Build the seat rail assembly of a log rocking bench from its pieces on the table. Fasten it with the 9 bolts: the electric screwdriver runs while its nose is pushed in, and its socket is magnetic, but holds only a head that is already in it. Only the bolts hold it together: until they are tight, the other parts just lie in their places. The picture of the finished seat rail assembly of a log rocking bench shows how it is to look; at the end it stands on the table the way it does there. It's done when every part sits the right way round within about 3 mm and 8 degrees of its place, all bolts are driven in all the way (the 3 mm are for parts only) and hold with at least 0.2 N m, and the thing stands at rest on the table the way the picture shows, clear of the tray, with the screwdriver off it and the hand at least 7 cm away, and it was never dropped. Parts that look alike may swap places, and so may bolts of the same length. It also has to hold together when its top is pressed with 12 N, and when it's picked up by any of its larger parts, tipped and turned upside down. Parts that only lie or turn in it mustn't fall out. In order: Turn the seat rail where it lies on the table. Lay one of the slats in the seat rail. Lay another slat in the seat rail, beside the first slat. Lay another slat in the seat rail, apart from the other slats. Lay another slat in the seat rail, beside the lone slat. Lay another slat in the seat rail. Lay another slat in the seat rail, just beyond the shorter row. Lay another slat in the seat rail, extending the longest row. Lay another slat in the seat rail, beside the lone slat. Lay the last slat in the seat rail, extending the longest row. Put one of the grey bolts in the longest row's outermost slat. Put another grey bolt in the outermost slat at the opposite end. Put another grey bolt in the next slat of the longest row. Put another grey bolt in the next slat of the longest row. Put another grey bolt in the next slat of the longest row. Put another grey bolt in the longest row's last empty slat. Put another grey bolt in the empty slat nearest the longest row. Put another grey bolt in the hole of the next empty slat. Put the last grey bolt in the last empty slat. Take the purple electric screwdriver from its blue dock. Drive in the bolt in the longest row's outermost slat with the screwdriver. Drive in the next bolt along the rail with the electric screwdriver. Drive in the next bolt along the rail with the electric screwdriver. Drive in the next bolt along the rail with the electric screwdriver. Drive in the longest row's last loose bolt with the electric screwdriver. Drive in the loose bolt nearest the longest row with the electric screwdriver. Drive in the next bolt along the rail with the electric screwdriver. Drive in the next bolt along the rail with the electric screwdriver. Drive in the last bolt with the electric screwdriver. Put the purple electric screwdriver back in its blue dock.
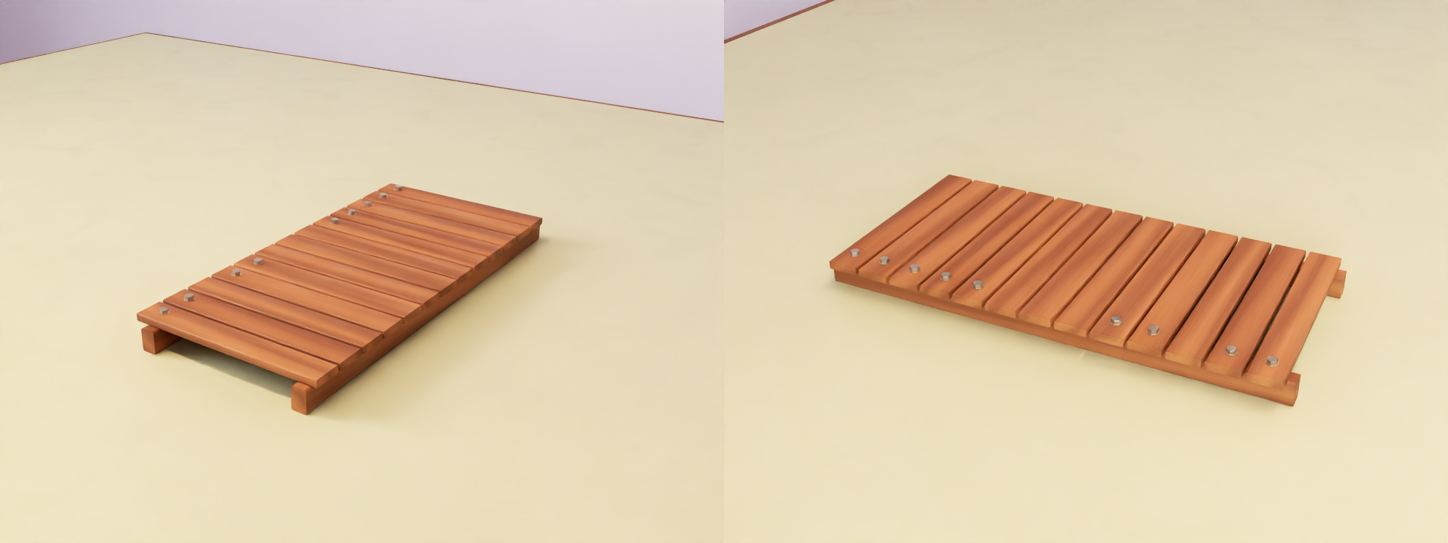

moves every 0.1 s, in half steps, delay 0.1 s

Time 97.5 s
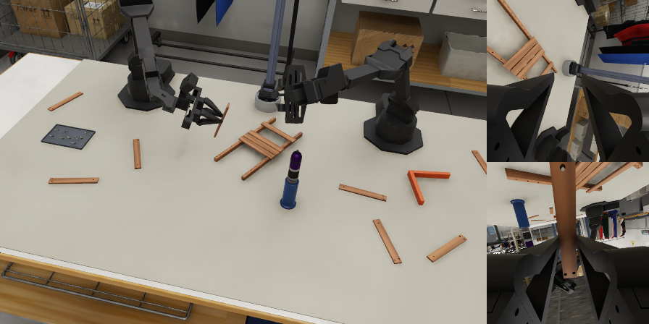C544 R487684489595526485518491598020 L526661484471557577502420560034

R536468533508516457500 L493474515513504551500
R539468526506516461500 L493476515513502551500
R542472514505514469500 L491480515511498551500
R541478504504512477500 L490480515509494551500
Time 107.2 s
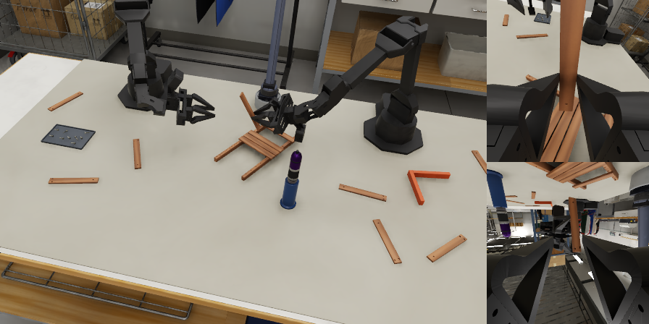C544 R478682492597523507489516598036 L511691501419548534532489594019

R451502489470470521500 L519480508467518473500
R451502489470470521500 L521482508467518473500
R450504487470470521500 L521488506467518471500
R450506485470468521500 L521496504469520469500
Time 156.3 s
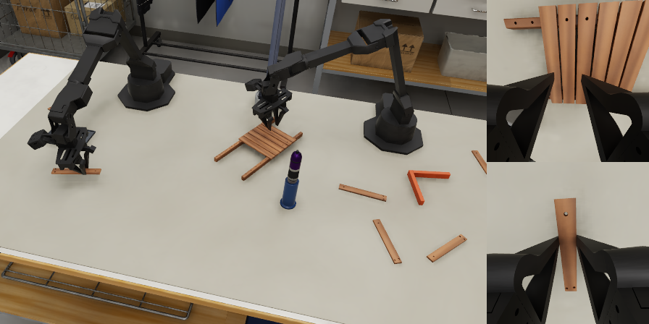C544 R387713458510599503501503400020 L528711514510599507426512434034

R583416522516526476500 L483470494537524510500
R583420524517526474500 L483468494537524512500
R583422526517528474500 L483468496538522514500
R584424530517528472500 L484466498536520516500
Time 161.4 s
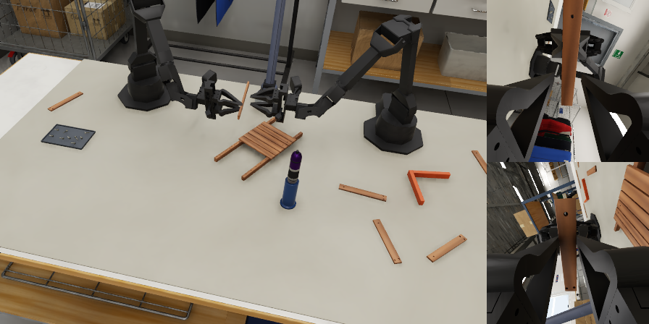C544 R500684502597502475503598520020 L507681511402500522495404474034

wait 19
L492484499
L490482501
L484482502499500506500
L478482504501500508500
L474482505501500510500
L474480505501500512500
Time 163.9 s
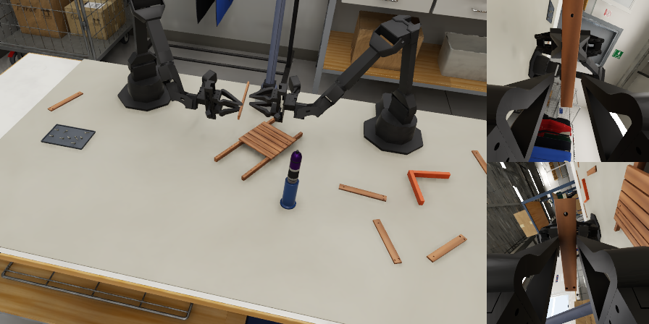C544 R500684502597502475503598520020 L506681511402499522495404474034

L476478504
L478480502501500510466
hold
L488480501
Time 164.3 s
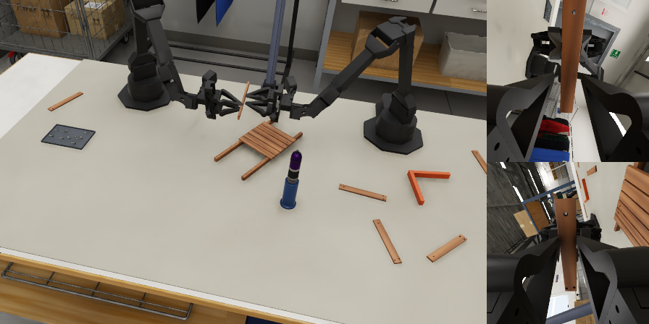C544 R500684502597502475503598520020 L503681511402496522498404472027

hold
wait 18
R502484500
R498478502496500496500
R494476503495500494516
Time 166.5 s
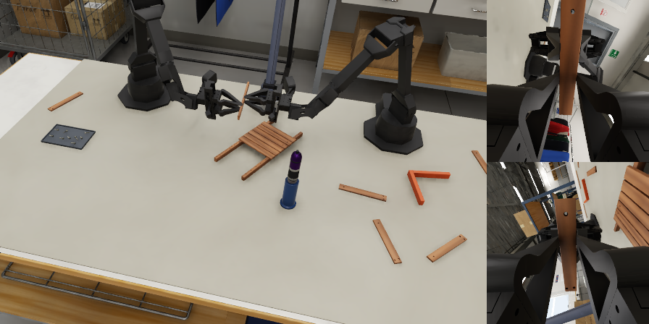C544 R500684502597502474503598520020 L502681511402496521498404473019

hold
R494474503493500495500
hold
hold
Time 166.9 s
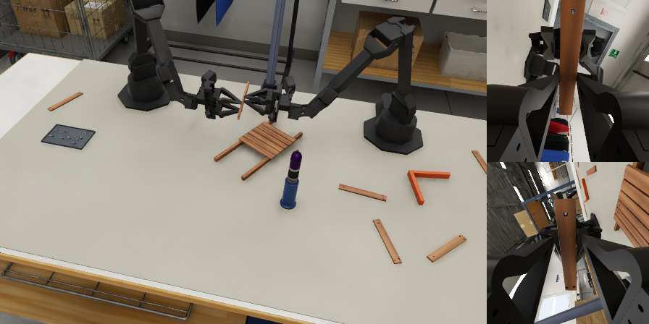C544 R500684503597502475503598520036 L502681511402496522498404473019

hold
R492476501 L498476498
R478474502496500496500 L506468497499502506500
R458474506496500500500 L512464495501506508500
R435474509498500504500 L511462491505512506500
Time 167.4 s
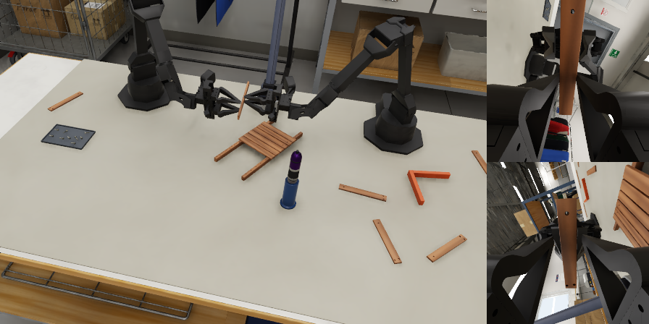C544 R497684503597503475503598521036 L503681512403496523497404472019

R415476517499502510500 L509458487509520505500
R400478524500502516500 L507452489513530505500
R391480533500502522500 L505446489512536503500
R381484536501502526500 L503452490514542499500
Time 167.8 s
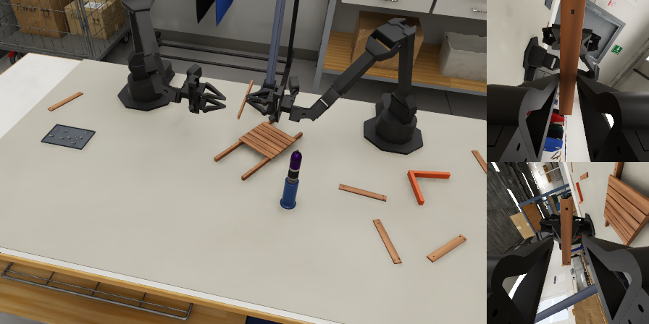C544 R483682506596511474495597524036 L504677510407494536492407464019

R377488539501502530500 L503460488511544491500
R376490541501502530500 L505464487509544487500
R378492541499500532500 L505466487506542483500
R380492541498500534500 L505470485506542481500
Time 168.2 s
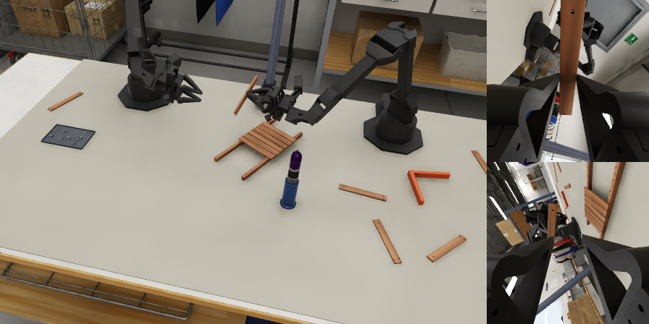C544 R462681512592527473480594527036 L505673508417498556474412459019

R379496539500500536500 L505472485504540477500
R381504536502502536500 L505474485501538474500
R379510537504502538500 L505476485499536472500
R379510537504502538500 L503478486497534470500
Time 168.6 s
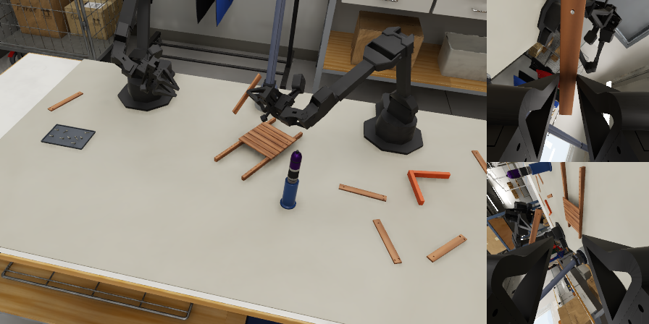C544 R443682518585545473463588530036 L506672506432508573451421463019

R375512539506502538500 L503480486494532466500
R374514541508502537500 L503482486490528465500
R370514542510502537500 L503486486488526463500
R372514541510502535500 L503490488486522463500
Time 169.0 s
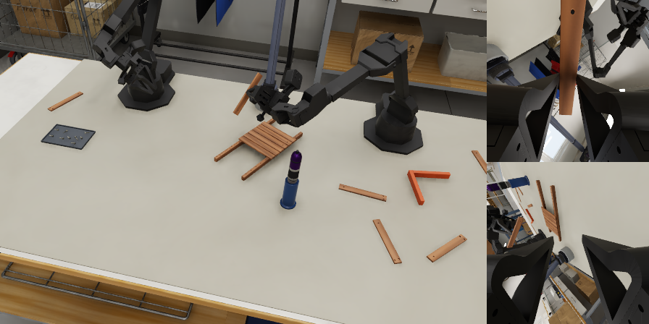C544 R423686525574563475447577535036 L506671505448523583429434474019

R372514541510502535500 L505494487484520461500
R372518541510502535500 L505498489482516462500
R372522541510504535500 L505500489480514462500
R371524539510504535500 L503502492478510462500
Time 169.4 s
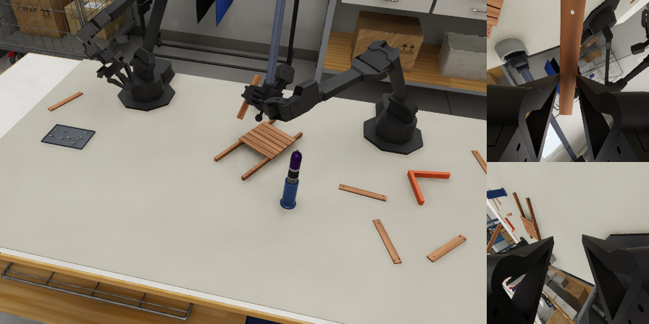C544 R402689532560577478433563540036 L507673502464540584413453485019

R373524539512504535500 L503504492476506462500
R375528537510504535500 L501506492474504462500
R375530535510504535500 L501510490472500463500
R373530535510504535500 L501512490472498463500
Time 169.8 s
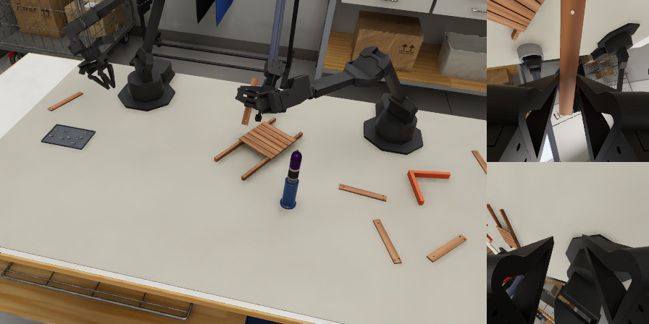C544 R383694538545588482424548544036 L508676500477557579404475491019

R371530534512504535500 L503514490470494465500
R371532536510504535500 L501516490468492467500
R373532537510504535500 L501518490467488469500
R373532539510504535500 L499520490467486471500
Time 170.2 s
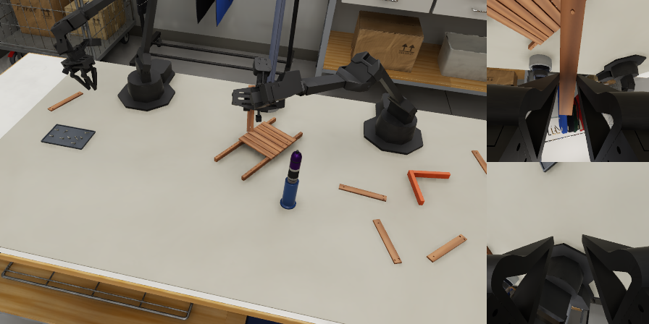C544 R364700544528595486418531548036 L508681498488573567401495488019

R374528541510504535500 L499518492467482473500
R374526541510502535500 L499516494465480475500
R376526541510502535500 L500510496463478478500
R383530538509502533500 L497504494464476482500
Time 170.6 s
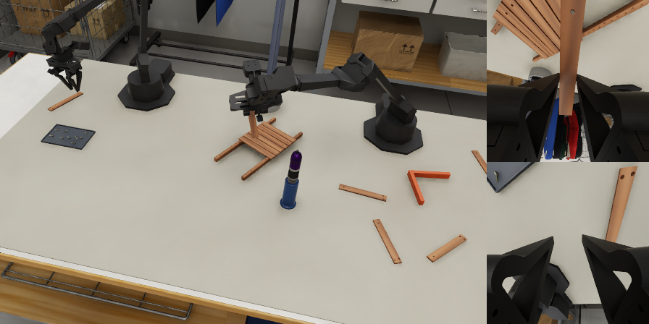C544 R346706550511599492415513551036 L509687497496585552403510477019

R399536533509502527500 L497502494462474486500
R422542528506502521500 L499504492463474488500
R448540521 L499504492463472490500
R467532513503500510500 L499502492463472492500
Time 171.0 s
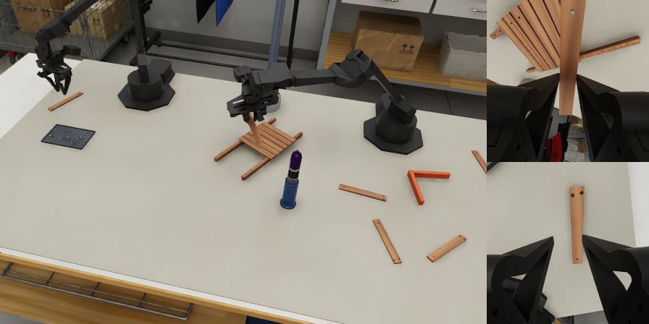C544 R333713555499600496415502552036 L508694496501594535410516460019

R483524508 L497502490461470492500
R492514505500500504500 L497504490461470494500
L499504490461470496500
R498500502 L499502492462470500500
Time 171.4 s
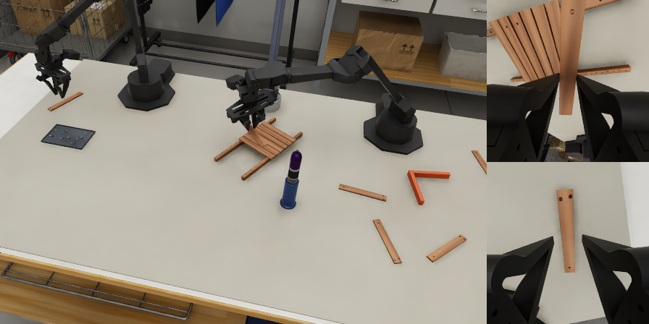C544 R331716556497600497415500552036 L509701494506599516420514442019

L499502492464470502500
L497504492466474506500
L497512492470478505500
L497524492478486502500
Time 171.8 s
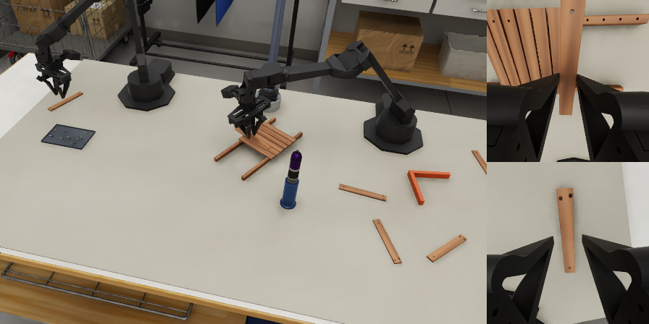C544 R331717556497600497415500552036 L509709493508600499431505428019

L497526494486492501500
L498520496492496503500
L500518498
hold
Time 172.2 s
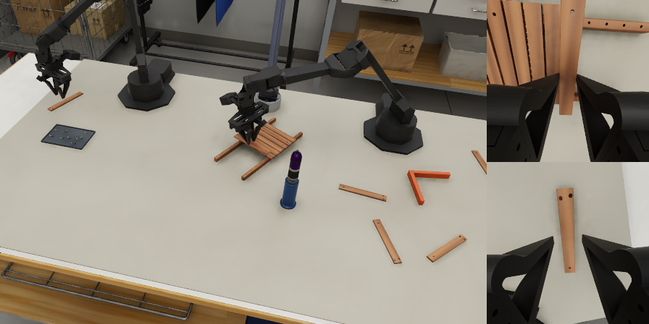C544 R331717556498600497415500552036 L509714493508600494434501425019

hold
L496494500
hold
hold
hold
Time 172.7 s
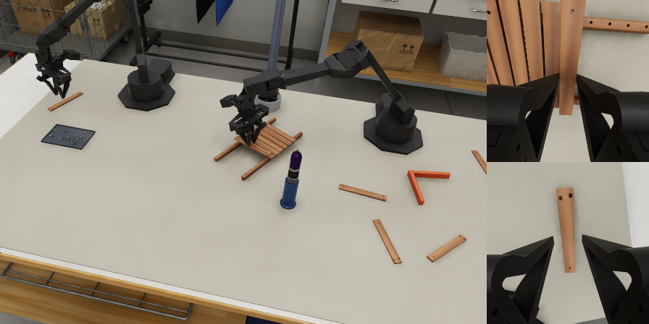C544 R331717556498600497415500552036 L509715493508599494434501425019

L496490500
hold
hold
hold
R496496500
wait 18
R496496500
R496500500 L496492498
R498508500 L496496496
R500518500500502502500 L496502496500500504500
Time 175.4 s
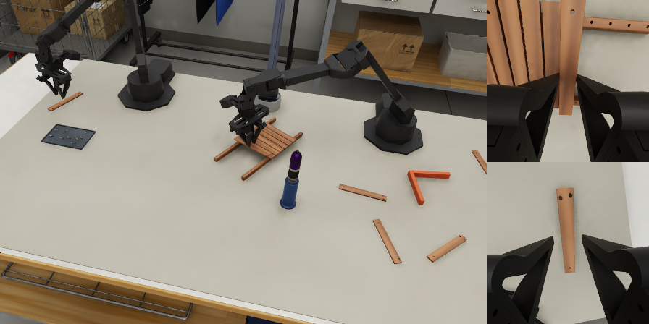C544 R331717556497600497415500552036 L509715493508599494434501425019

R500526500 L498508496
R500530498 L497510494502500504500
R500530498 L497508494
R500526496
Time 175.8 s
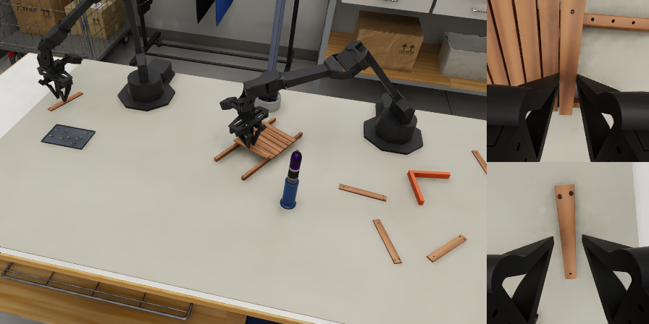C544 R332722556497600497415499553036 L509717492507600495434501425019

R498518496 L498498496
L498496498
hold
R498500498
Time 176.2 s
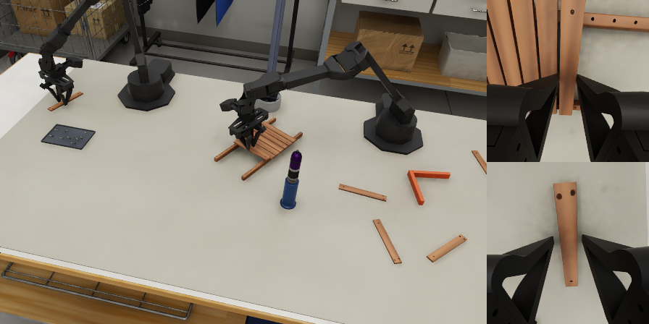C544 R332724556497600497415499553036 L509718492507600495434501425019

R498500498500500502464
hold
R498498498
hold
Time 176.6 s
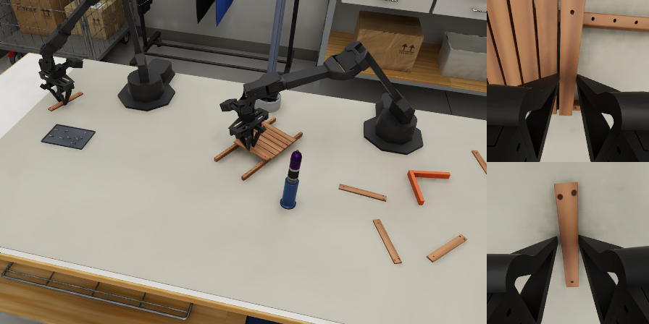C544 R332724556498600497415500553020 L509718492507600495434501425019

hold
hold
hold
hold
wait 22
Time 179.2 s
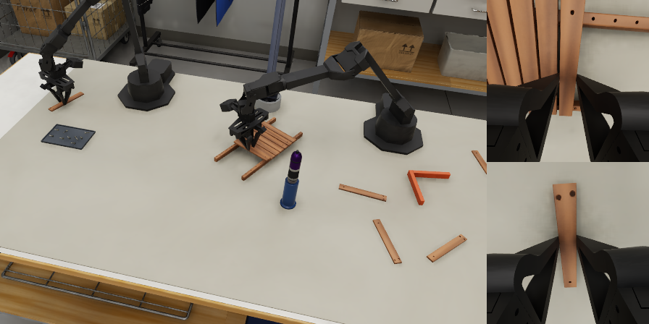C544 R332724556498600497415500552020 L509718492507600495434501425019

hold
L496490498
L494488499498502502500
L492486501498502500500
hold
L494486501498502500500
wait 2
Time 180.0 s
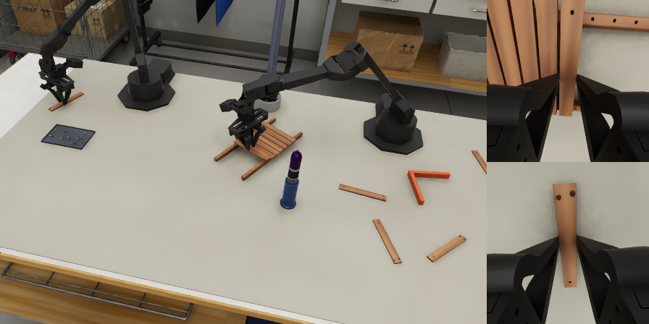C544 R332724556498600497415500552020 L509718492509599495434502425019

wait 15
L492488501498502502500
L494488503
L494488503496502500500
L494490505
hold
hold
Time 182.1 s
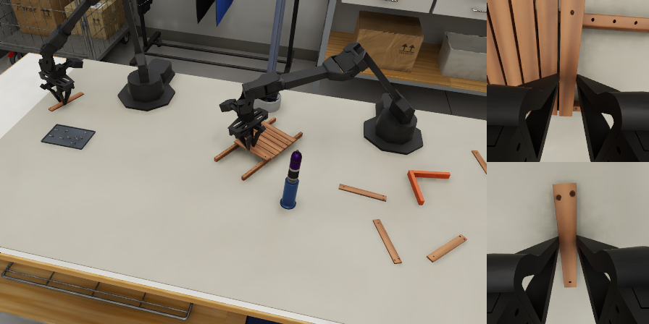C544 R332724556498600497415500552020 L510718493510599494434502425019

hold
hold
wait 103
L492480503
L492476501498502504515
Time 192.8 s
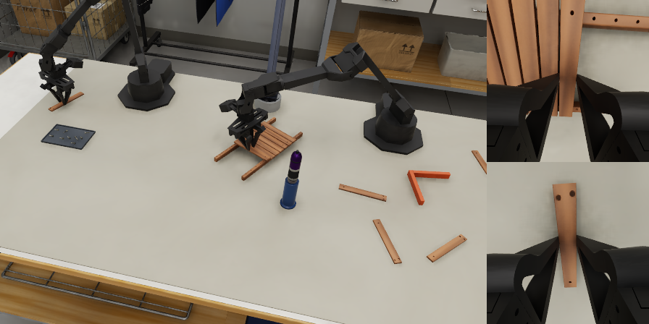C544 R332724556497600497415499552020 L509719493510599493434502425019

L492476501498502504505
hold
hold
R494496503 L490474501499500506509
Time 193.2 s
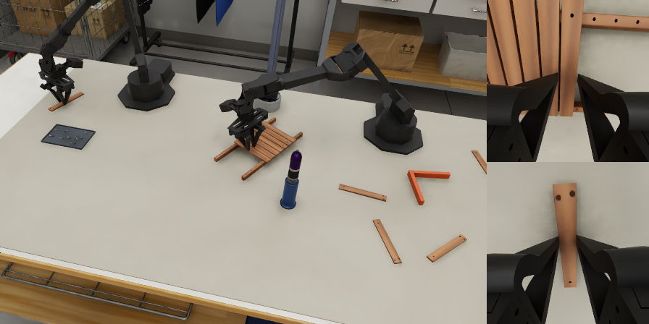C544 R332724556497600497415499552020 L510718493511599493433502425024

R490484499498502504500 L488458499499500508500
R490470497499500506500 L486438499499502510500
R493454495 L486424497501504512500
R501440490496500504500 L489414495507508511500
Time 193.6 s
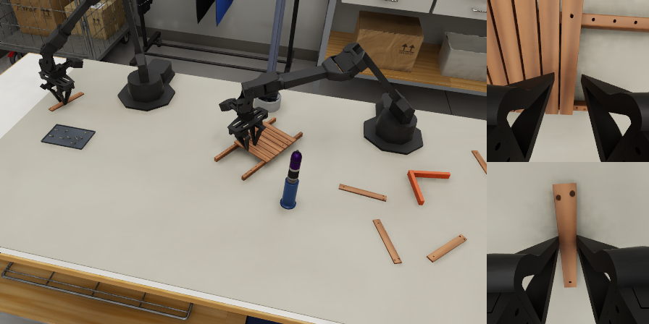C544 R333723556498600497415500553020 L509717493511599494433503426033

R522434484494498499500 L491416495513514511500
R546434477491496493500 L495422494521518510500
R569436467488494485500 L495426494527524511500
R590442458488492479500 L495428494530528513500
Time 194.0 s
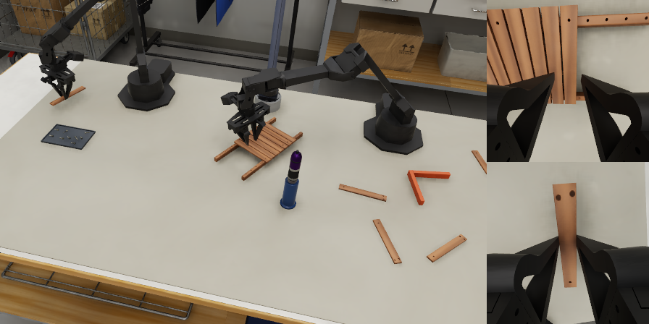C544 R337716554501600494415504552020 L510711493510599502427509433033

R606446453485492475500 L495426494532530515500
R613450450485492473500 L496428496532530517500
R615452450485492473500 L496430500534528519500
R615452448485494471500 L496434502534528519500
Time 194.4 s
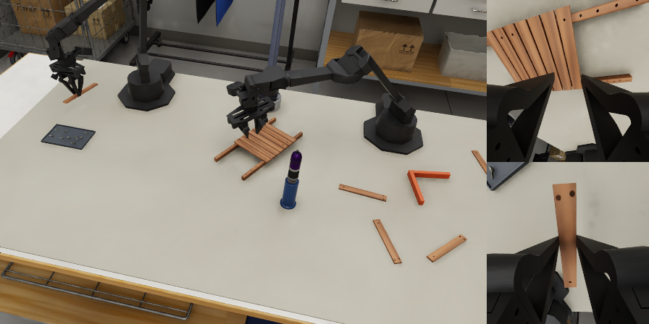C544 R356708546519597487415523547020 L510702493506598521414516451033

R617450448483494472500 L498438502532528521500
R617450448483492472500 L498440500533528523500
R617448448483492472500 L498440502531528527500
R619448447483492472500 L498438502531528529500
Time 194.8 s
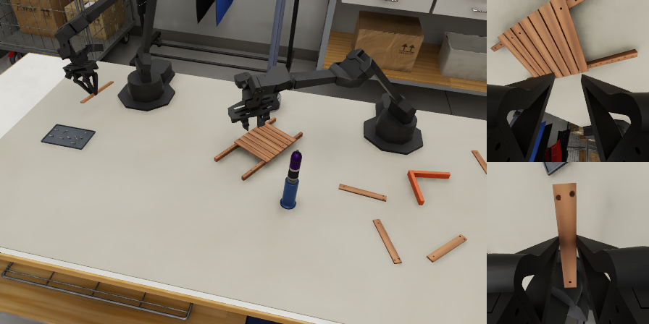C544 R375701538535592481418540542020 L510695493501592538406514469033

R617452446483492472500 L502428504529526531500
R617456446483492470500 L505418506530524535500
R617458448483490470500 L502416504528522539500
R618456452483490468500 L500414504526520541500
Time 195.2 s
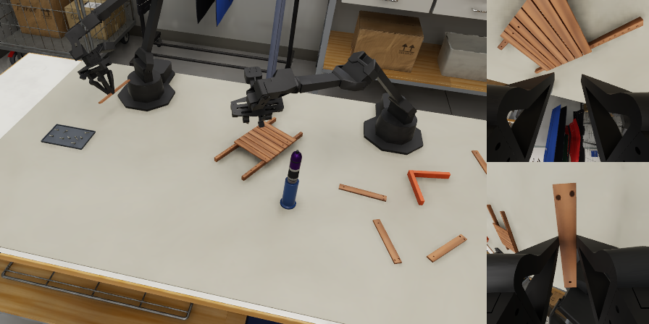C544 R391695531549584476424555536020 L510690494496585552402506483033

R618460452483492470500 L502416504525518544500
R620464453483492470500 L505422506525516544500
R622468453481492470500 L503428508523514546500
R622468453481492468500 L503430506521512548500
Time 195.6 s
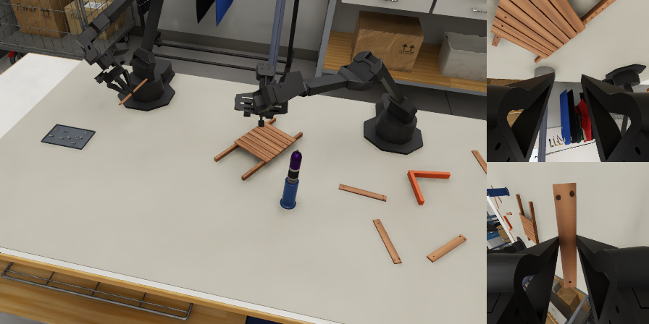C544 R413689523566570472435571526020 L511682494485572567401485494033

R622470453482494466500 L501432506519508550500
R622474455484494465500 L503434508519506550500
R622478453486494465500 L503438508517502550500
R619480449486494465500 L503440508516500553500
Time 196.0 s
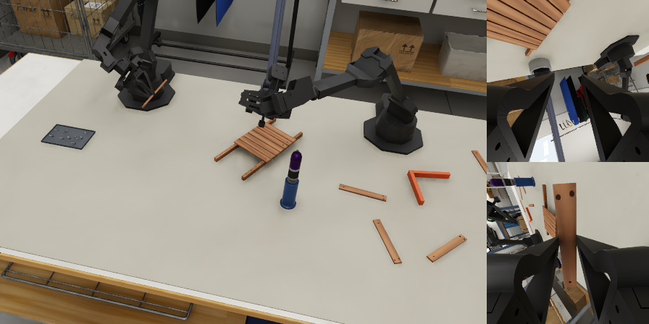C544 R432685516579554471448584517020 L511678495473558577407462496033

R619478445484494465500 L503442508514498553500
R617474442485494467500 L503444508512494553500
R619478443487494467500 L503448508508492554500
R619480443487494467500 L503452508506488554500
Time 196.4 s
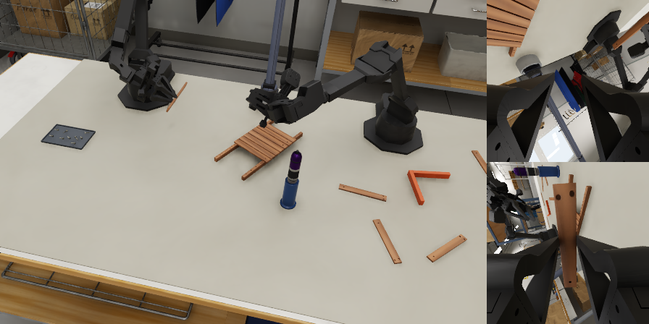C544 R452683508588537471464593508020 L511675496459543580421440491033

R621482445487496467500 L503454506505486552500
R623486449487496467500 L503458506503484552500
R624486451489496467500 L502462504501480550500
R622486453489496469500 L502466504497478551500
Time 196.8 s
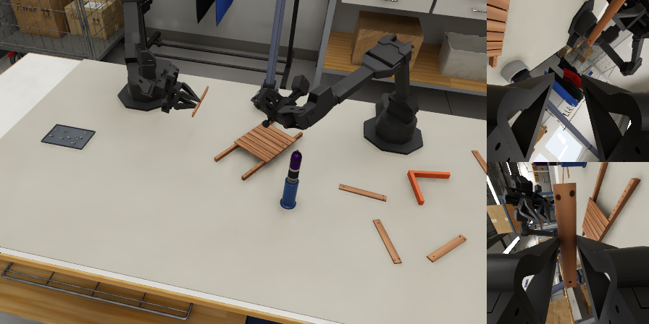C544 R472682501594520473480598501020 L511674497444528578440421485033

R618486452489496469500 L501468506495474547500
R614486454489496473500 L501472508493472545500
R602490459490498477500 L501474506492470543500
R587492467 L501476506490468541500
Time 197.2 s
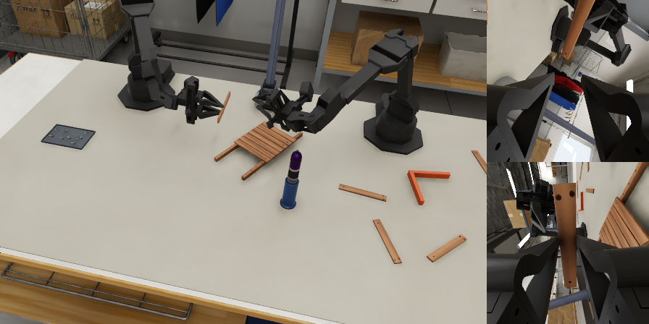C544 R488683495597507475492600496020 L511674497430517569460410481033

R566490475 L501478506488466539500
R544488481495502492500 L503480506486464538500
R525486485 L503482508483464534500
L503484508481462530500
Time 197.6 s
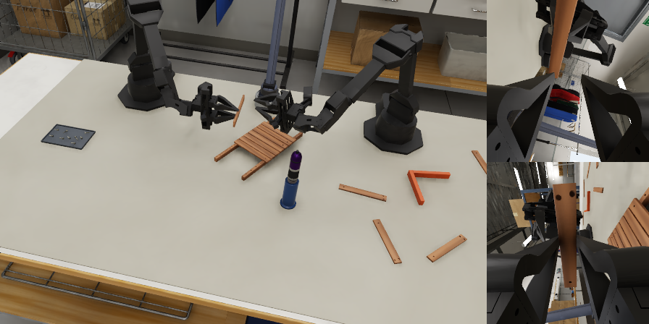C544 R498683492597502475497600495020 L511676498416506555482403483033

L503488506481460526500
L502490504480460522500
L496494502482464518500
L488496503483468514500
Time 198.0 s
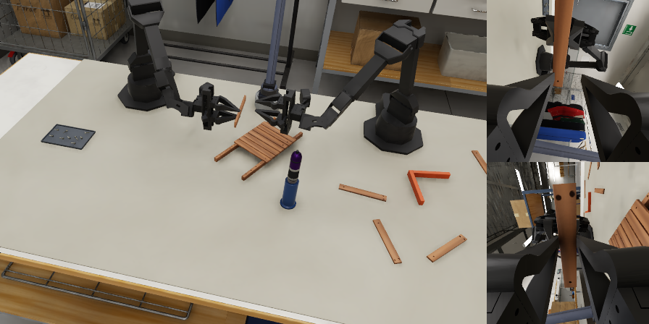C544 R498683491597501475497600495020 L511679499406500533498400494033

L476498502487476509500
L468498503490482505500
L466498504
L470496501
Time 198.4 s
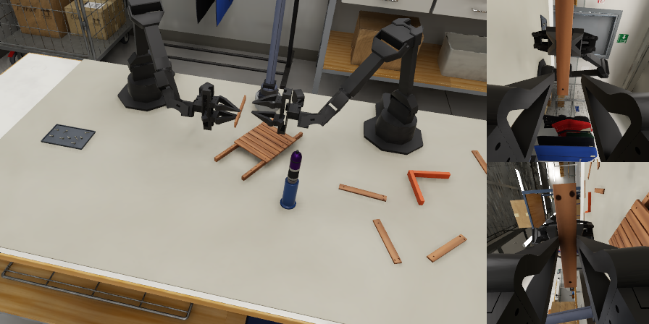C544 R498683491597501475497600495020 L508681500403499523500400500033

L476488499
hold
hold
hold
